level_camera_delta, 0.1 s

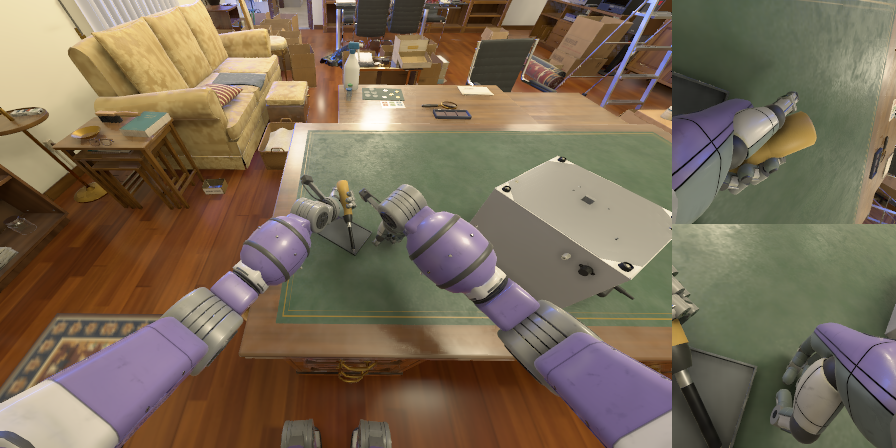R 125 523 356, -32 95 -7, 69 28 67, 2, tips 18 35 106, 18 59 108, 6 43 74, -10 40 66. L 71 465 499, 83 -4 55, 23 -88 -41, 0, tips 66 -95 79, 21 -32 77, 5 -28 62, -11 -27 54. Base. Head 0 51. Camera 535, 0 78 63, 100 0 0

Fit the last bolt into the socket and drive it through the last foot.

R500500500t500501500i500500500m500500500r500500499 L500503502498496506500t498500501i500500496m500498499r500498497 B500500500
